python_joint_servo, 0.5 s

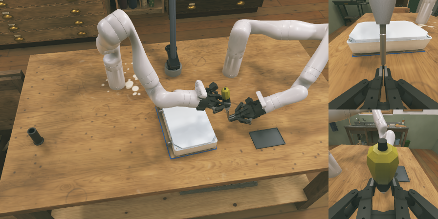R joints 13 46 -20 108 -95 49 -26, 423 154 200, -8 93 -35, 100 9 1, 32. L joints -58 74 -49 113 -14 38 128, 421 227 59, 0 -90 -44, -100 0 0, 2. Camera 1148 -214 1131, -61 8 -79, 14 99 0
right.servo_j([0.226, 0.810, -0.356, 1.892, -1.656, 0.852, -0.450])
right.gripper.move(0.032)
left.servo_j([-1.017, 1.289, -0.857, 1.971, -0.240, 0.660, 2.230])
left.gripper.move(0.002)

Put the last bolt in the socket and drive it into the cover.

right.servo_j([0.232, 0.824, -0.358, 1.894, -1.680, 0.850, -0.418])
right.gripper.move(0.000)
left.servo_j([-1.017, 1.289, -0.857, 1.971, -0.239, 0.661, 2.230])
left.gripper.move(0.000)
